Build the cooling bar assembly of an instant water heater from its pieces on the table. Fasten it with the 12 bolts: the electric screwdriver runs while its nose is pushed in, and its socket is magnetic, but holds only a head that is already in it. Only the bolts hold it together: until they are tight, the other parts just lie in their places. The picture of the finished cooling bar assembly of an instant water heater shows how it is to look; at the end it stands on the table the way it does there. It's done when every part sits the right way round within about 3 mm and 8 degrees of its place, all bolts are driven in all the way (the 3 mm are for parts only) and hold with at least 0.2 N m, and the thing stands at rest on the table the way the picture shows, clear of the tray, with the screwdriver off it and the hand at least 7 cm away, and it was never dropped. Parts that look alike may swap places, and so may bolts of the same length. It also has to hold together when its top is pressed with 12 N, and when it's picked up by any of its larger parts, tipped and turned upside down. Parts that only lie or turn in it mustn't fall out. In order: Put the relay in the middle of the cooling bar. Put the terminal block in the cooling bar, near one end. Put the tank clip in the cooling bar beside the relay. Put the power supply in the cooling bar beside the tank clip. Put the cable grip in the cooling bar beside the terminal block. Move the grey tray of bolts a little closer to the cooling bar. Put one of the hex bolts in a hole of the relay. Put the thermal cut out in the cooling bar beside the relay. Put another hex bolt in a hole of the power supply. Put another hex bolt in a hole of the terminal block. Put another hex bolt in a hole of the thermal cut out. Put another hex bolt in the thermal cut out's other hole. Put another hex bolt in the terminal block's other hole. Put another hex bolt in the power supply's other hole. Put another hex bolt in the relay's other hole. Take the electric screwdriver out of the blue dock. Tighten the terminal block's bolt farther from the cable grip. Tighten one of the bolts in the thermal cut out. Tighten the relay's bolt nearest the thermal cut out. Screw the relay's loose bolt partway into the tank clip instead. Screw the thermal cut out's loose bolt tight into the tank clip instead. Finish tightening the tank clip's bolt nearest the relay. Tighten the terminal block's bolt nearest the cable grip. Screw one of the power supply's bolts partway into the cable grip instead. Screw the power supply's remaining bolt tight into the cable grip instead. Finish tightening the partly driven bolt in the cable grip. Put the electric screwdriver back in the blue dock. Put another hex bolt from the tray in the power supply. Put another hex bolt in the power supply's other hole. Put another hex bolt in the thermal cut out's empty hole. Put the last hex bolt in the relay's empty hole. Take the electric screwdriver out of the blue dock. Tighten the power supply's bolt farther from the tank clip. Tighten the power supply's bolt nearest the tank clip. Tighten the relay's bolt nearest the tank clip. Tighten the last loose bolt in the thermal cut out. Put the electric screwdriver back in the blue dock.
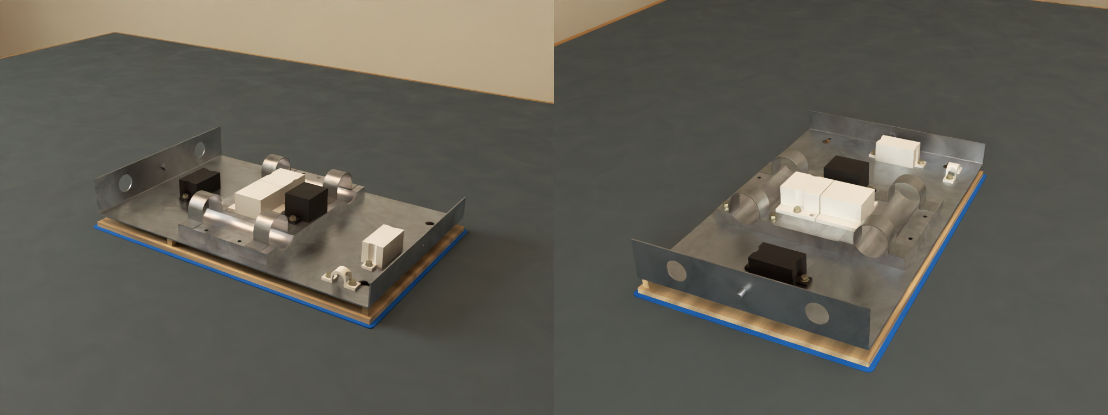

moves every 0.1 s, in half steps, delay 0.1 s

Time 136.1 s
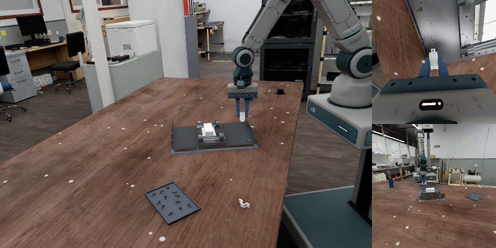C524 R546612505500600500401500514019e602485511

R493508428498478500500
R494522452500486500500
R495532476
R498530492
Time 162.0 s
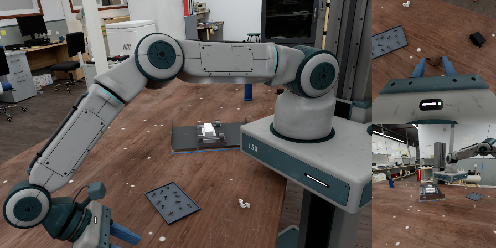C524 R464619356569570515520500402044e481531395

hold
R500500500
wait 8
R500502500
R502510498
R504520498
R504522500498502502500
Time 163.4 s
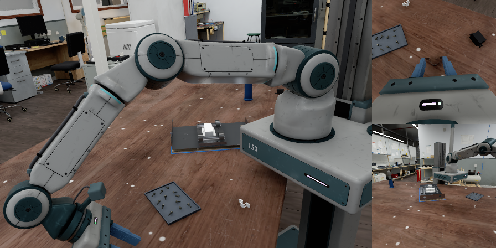C524 R464620355569571514520500402044e481531395

R504518502
R504512502500500500500
R504512500
R504508498
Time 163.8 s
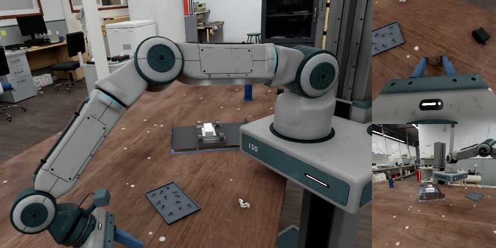C524 R465624356569571514519500402044e480533395

hold
R500500500
hold
hold
R500500500500500500491
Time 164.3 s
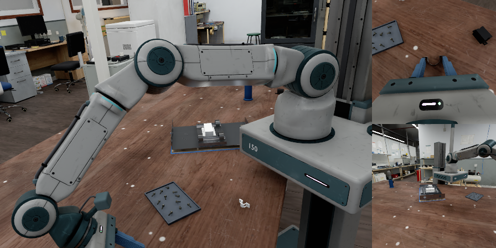C524 R466625355569571514520500402044e480534395

hold
R500500500500500500491
hold
R500500500500500500491
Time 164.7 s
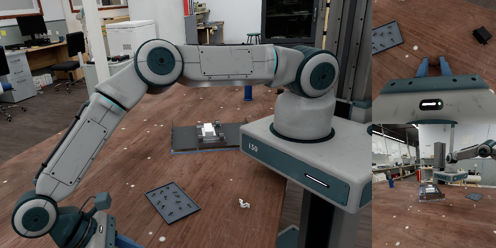C524 R466625355569571514520500402030e480534395

hold
hold
R500492500
R500478500
R500474500
